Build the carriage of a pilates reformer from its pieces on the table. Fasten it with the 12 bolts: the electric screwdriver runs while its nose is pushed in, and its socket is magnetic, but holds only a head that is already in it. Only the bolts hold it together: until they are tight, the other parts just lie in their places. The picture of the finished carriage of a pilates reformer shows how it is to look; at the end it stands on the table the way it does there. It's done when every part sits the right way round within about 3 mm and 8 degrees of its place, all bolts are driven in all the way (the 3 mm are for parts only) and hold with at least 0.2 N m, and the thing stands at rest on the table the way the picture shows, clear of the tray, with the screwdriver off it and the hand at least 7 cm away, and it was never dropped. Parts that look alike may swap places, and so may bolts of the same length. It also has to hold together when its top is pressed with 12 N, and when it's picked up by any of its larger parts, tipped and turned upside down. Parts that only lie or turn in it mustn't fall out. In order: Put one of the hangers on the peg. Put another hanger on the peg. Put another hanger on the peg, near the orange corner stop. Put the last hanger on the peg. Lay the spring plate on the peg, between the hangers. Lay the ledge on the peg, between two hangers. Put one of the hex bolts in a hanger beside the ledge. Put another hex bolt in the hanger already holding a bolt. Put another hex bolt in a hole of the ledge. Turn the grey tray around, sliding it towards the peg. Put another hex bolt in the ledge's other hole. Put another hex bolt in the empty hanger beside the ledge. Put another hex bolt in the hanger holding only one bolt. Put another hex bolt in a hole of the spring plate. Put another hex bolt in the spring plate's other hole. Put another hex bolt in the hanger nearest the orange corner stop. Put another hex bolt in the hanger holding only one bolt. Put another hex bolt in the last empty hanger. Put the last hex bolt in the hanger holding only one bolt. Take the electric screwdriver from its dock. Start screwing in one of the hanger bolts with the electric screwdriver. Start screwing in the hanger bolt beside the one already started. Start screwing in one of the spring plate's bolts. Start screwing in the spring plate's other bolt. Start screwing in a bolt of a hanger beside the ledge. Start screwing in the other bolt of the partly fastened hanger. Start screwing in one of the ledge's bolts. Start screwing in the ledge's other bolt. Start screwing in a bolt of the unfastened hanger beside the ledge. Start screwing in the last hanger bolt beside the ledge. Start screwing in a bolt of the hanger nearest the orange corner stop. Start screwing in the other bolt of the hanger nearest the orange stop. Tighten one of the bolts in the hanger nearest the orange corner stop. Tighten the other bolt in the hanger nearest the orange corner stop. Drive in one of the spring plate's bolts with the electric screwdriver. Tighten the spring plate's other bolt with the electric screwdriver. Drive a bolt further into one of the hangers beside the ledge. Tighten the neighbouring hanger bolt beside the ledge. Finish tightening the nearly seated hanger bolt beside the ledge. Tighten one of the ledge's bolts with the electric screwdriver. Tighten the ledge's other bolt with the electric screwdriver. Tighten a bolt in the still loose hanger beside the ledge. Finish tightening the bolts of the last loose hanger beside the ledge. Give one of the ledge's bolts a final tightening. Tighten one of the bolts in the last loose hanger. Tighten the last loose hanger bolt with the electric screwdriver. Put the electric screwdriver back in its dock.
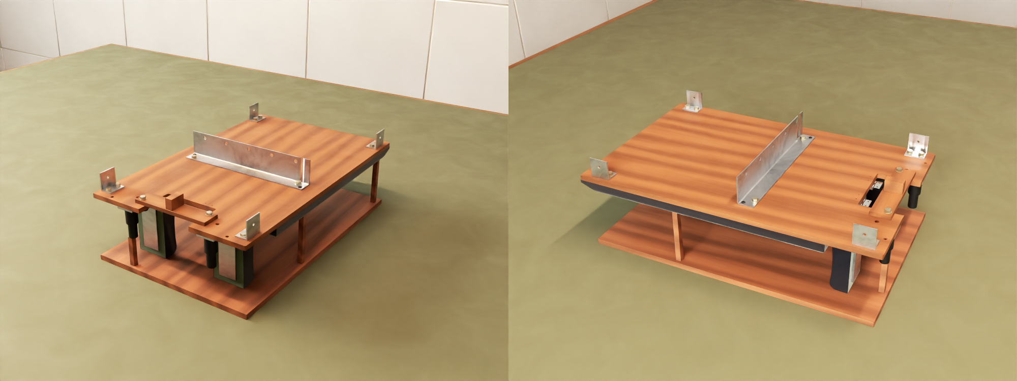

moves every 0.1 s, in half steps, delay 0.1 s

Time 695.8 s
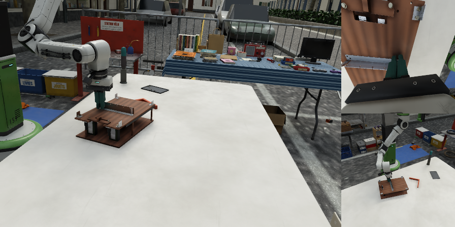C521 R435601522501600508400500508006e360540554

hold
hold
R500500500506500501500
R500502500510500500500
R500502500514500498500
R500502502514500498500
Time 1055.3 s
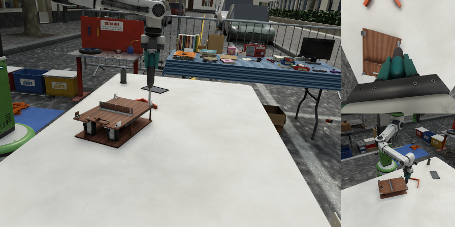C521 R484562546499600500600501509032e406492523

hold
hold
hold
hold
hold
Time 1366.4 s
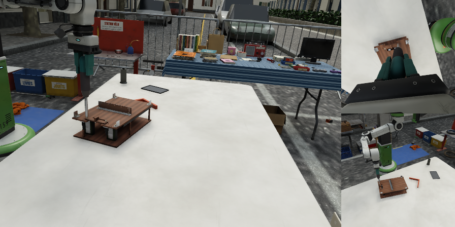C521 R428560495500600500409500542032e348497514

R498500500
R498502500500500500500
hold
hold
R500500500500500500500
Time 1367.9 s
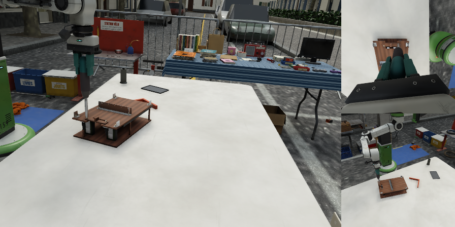C521 R428560494500600500401500510032e348496514

R502500502500470500500
R500498502500544500500
R498500502500584500500
R496500501502590500500
R498496502502562500500
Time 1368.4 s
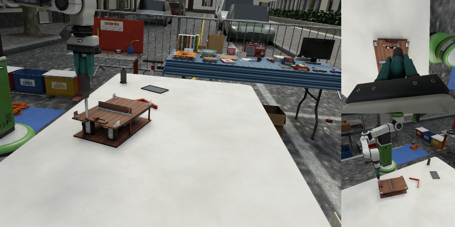C521 R428560495501600500401501516032e348495514

R498492500500526500500
R500492500500534500500e501508504
R500494498500566500500
R500500500500556500500
R502504500
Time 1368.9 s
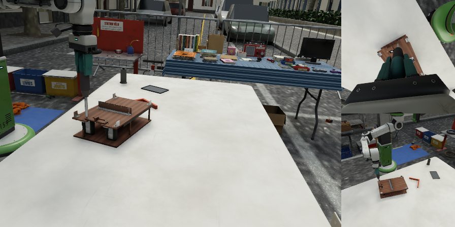C521 R428559495500600500426500567032e348497515

R502500500500474500500
R502498502500434500500
R500496502500442500500
R500494502500478500500
R498492502500528500500
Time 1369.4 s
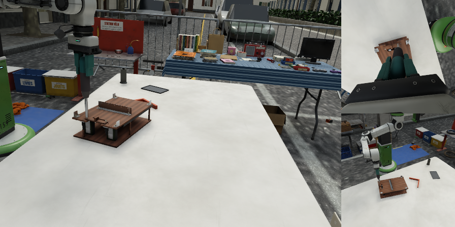C521 R428560495500600500410500543032e348497514

R498494500500566500500
R498498500500556500500
R500502500
R502502500500474500500
R502500500500434500500
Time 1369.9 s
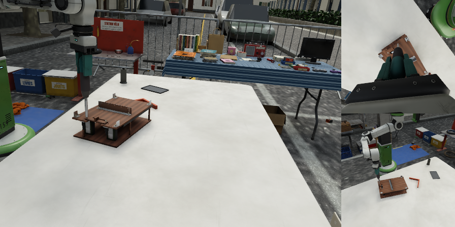C521 R428560495500600500427500568032e348497515

R500498500500442500500
hold
hold
hold
hold
hold
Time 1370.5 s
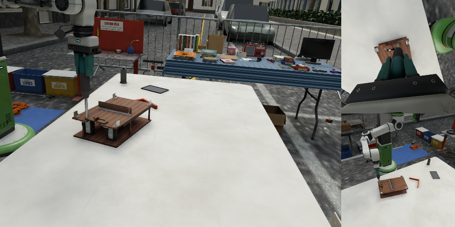C521 R428560495500600500410500543032e348496514

hold
hold
R500498500
R500500500
hold
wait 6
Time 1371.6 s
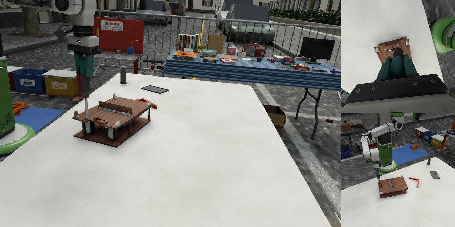C521 R428560495500600500410500543032e348496514

R498500502
hold
hold
R498500500
R498500498
R499500496
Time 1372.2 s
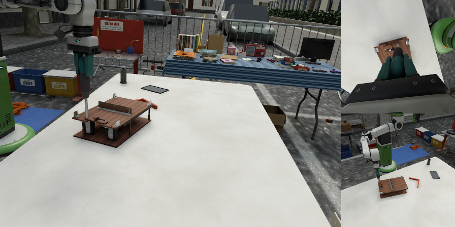C521 R428560495501600500410501543032e348496514

R502500498
hold
R502498500
R502498500
R502498502
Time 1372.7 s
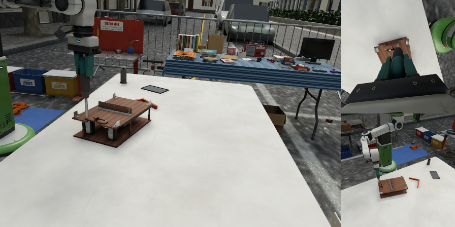C521 R428560494500600500410500543032e348496514

R499498504
hold
R500498502
hold
hold
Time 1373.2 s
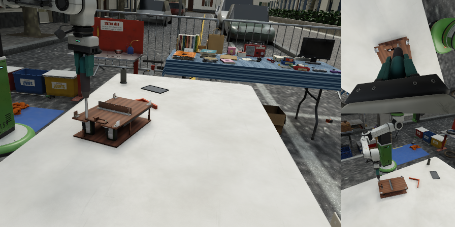C521 R428560495500600500410500543032e348496514

hold
hold
hold
hold
hold
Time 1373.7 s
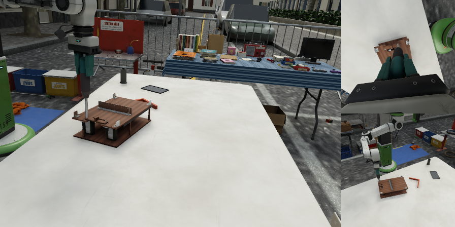C521 R428560495500600499410500543032e348496514

hold
R498498498
R499498496
R499498496
hold
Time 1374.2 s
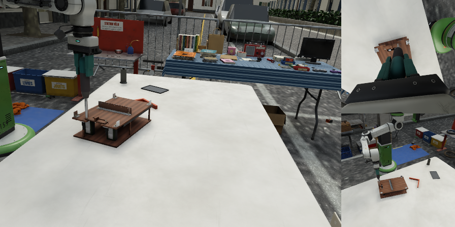C521 R428560495500600500410500543032e348496514

hold
hold
hold
hold
hold
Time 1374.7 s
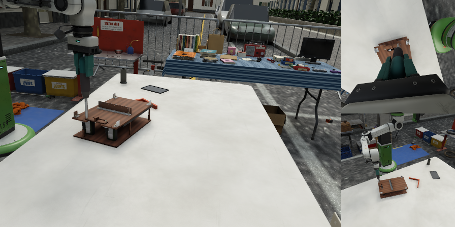C521 R428560494500600501410500543032e348496514

R500500500
R500502502
R500506502
R500510502
R500510500
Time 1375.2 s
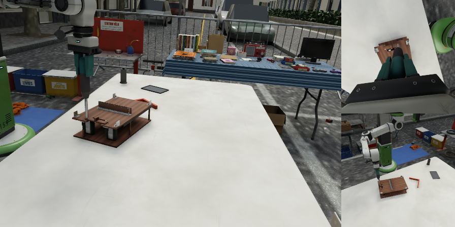C521 R428561495500600500410500543032e348496514

hold
hold
hold
R500502502
R500496502
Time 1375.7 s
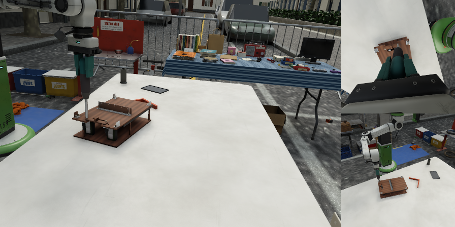C521 R428561494500600500410500543032e348497514

R500496502
hold
R500504500
R500510500
R500510500
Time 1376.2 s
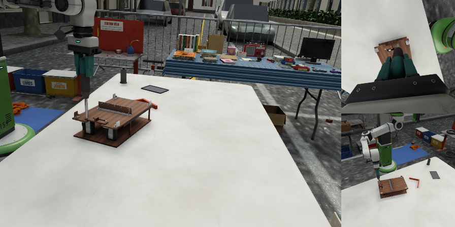C521 R428561495500600500410500543032e348496514

hold
hold
hold
R500500500
R498494500
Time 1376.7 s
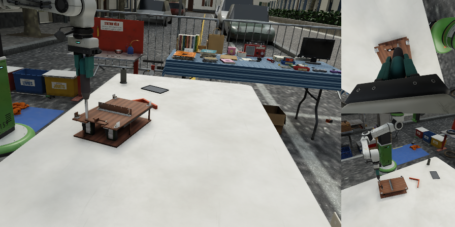C521 R428561495500600500410500543032e348497514

hold
hold
R500506500
R500512500
hold
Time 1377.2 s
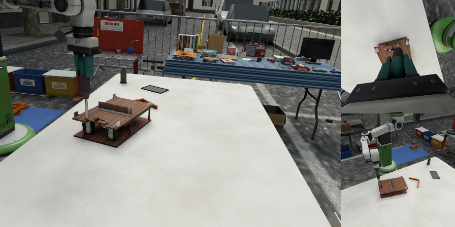C521 R428561495500600500410500543032e348496514

hold
hold
hold
R500502500
R500494500
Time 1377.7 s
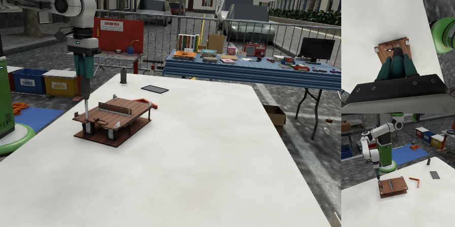C521 R428562495500600500410500543032e348497514

hold
R498496500
hold
hold
hold
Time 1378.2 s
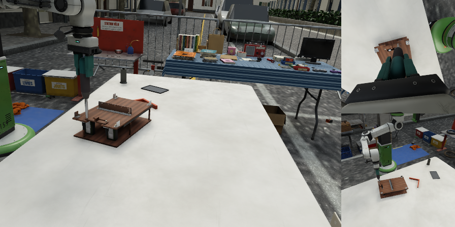C521 R428561495501600501410500543032e348496514

R500500500
hold
hold
hold
hold
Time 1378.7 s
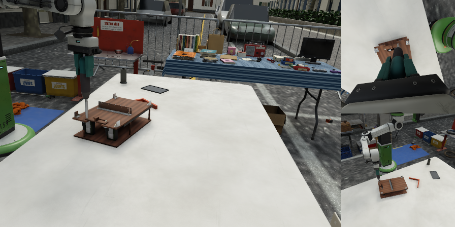C521 R428561495500600500410500543032e348496514

hold
hold
hold
hold
hold
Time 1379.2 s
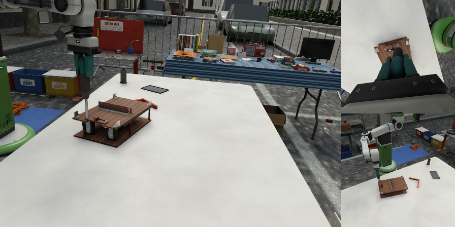C521 R428561495500600500410500543032e348496514

hold
hold
hold
hold
hold
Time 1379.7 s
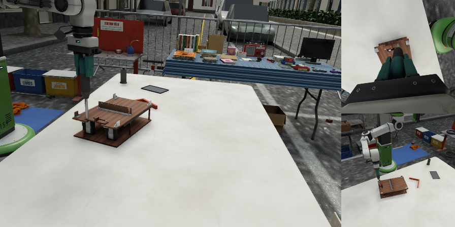C521 R428561495500600500410500543032e348496514

hold
hold
hold
hold
hold
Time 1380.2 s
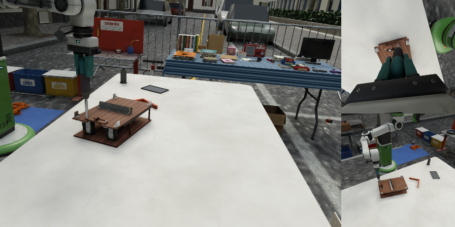C521 R428561495500600500410500543032e348496514

hold
hold
hold
hold
hold
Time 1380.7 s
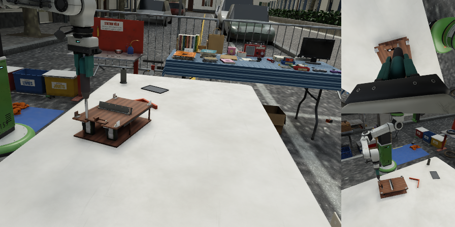C521 R428561495500600500410500543032e348496514

hold
hold
hold
hold
hold
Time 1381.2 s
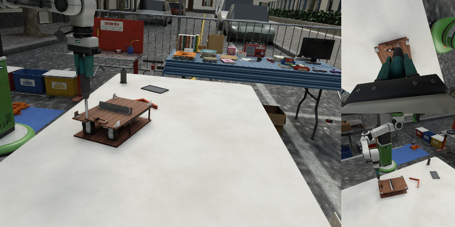C521 R428561495500600500410500543032e348496514

hold
hold
hold
hold
hold
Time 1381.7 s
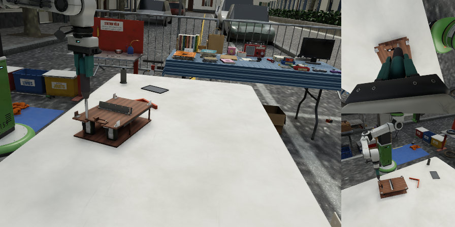C521 R428561495500600500410500543032e348496514

hold
hold
hold
hold
hold
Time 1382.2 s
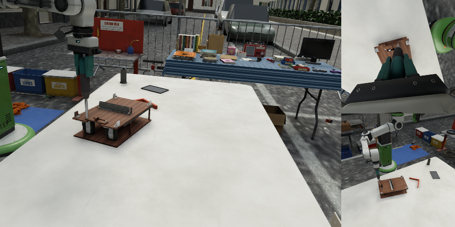C521 R428561495500600500410500543032e348496514

hold
hold
hold
hold
hold
